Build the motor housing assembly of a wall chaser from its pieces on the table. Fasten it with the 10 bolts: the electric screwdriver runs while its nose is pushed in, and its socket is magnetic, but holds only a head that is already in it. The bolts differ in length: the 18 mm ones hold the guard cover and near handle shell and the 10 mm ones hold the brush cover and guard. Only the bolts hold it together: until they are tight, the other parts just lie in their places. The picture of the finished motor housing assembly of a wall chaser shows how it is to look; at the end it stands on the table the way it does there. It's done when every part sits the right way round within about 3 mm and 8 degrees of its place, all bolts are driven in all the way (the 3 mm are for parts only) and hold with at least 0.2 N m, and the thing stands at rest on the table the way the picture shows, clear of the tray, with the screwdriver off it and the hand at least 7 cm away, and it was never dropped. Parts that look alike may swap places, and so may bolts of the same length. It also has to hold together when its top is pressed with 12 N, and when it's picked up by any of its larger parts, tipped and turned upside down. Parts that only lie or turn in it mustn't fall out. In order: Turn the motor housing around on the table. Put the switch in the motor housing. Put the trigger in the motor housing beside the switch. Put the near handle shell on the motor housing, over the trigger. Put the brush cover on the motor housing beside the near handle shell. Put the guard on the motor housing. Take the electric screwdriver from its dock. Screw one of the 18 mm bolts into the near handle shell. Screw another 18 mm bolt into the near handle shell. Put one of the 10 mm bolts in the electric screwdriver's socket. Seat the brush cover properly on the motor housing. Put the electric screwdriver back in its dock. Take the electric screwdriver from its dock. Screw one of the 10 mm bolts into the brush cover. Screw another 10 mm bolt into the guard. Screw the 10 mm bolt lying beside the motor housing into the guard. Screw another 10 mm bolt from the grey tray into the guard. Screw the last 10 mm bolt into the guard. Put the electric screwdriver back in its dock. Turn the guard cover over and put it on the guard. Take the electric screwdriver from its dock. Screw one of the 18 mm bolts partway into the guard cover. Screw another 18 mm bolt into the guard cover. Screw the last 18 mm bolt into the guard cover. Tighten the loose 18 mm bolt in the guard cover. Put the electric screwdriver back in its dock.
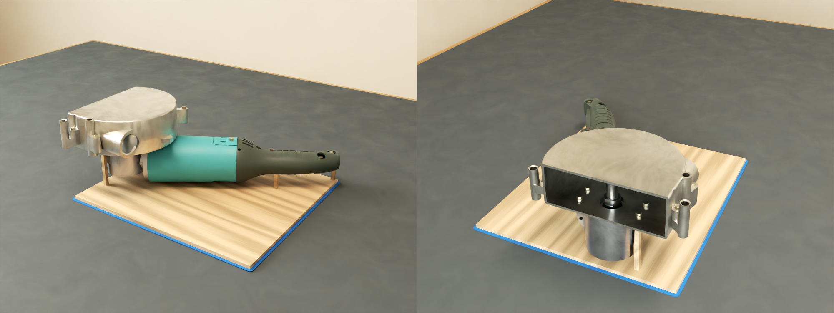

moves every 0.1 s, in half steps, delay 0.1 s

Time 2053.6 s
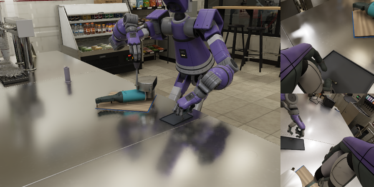C520 R494577598503600497509497400029t515522624i524566625m507567626r490543555e461568681 L549636540494595531596496528011t517471606i518435608m507456574r490460566e615592591

R498498501
R498500501
R498500501
hold
R498500501
R498498501
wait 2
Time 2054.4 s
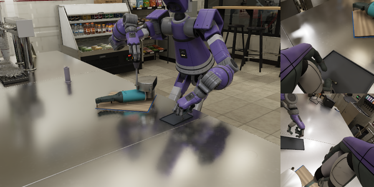C520 R493577598503600497509497400029t516522624i524566625m507567626r490543556e461568681 L549636540494595531596496528011t517471606i518435608m507456574r490460566e615592591

hold
hold
hold
R502498499
R504498499
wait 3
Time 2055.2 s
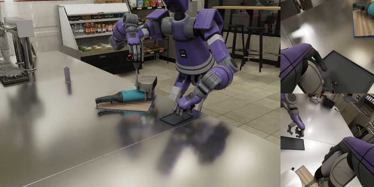C520 R494577598503600497509497400029t516522624i524566625m507567626r490543555e461568681 L549636540494595531596496528011t517471606i518435608m507456574r490460566e615592591

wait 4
Re520532484
hold
hold
hold
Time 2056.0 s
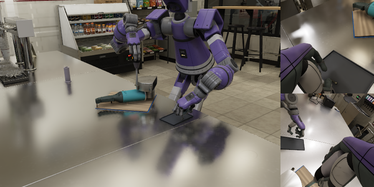C520 R494577598503600497509497400029t516522624i524566625m507567626r490543555e463572679 L549636540494595531596496528011t517471606i518435608m507456574r490460566e615592591

hold
hold
hold
Rm499484493
hold
hold
hold
hold
hold
hold
hold
hold
hold
hold
hold
hold
hold
Rt502531490
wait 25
R500500500
R500502500
R500506500
R500510500
Ri497486496
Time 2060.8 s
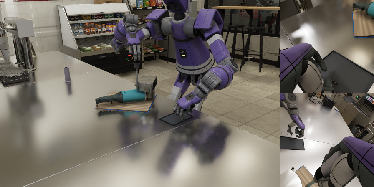C520 R494577598503600497509496400029t515522624i524566625m506566626r490543555e464572679 L549636541494595531596496528011t517471606i518435608m507456574r490460566e615592591

R500508500
R500510500
Rt501531490
hold
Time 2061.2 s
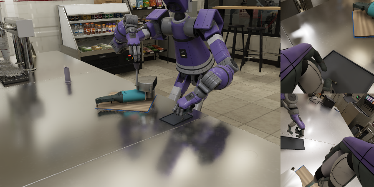C520 R494578598503600497509496400029t515522624i523566625m506567626r490543555e464572679 L549636541494595531596496528011t517471606i518435608m507456574r490460566e615592591

R500510500
hold
R500510500
R498510501
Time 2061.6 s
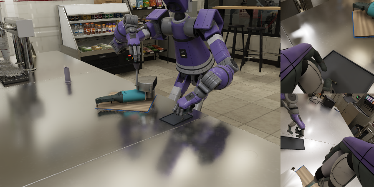C520 R494578598503600497509496400029t515522624i523566625m506567626r490543555e464573679 L549636541494595531596496528011t517471606i518435608m507456574r490460566e615592591

R498512501
hold
hold
hold
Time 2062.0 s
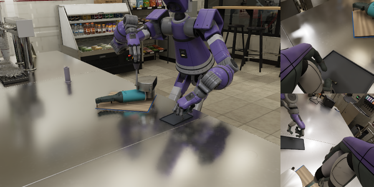C520 R494578598503600496509496400029t515522624i523566625m506567626r490543555e464573679 L549636541494595531596496528011t517471606i518435608m507456574r490460566e615592591

R500512500
hold
hold
hold
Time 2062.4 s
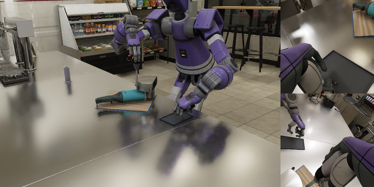C520 R494578598503600496509496400029t515522624i523566625m506567626r490543555e464573679 L549636541494595531596496528011t517471606i518435608m507456574r490460566e615592591

R500512500
hold
hold
hold
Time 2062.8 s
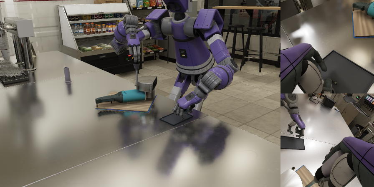C520 R494578598503600496509496400029t515522624i523566625m506567626r490543555e464573679 L549636541494595531596496528011t517471606i518435608m507456574r490460566e615592591

hold
hold
hold
hold
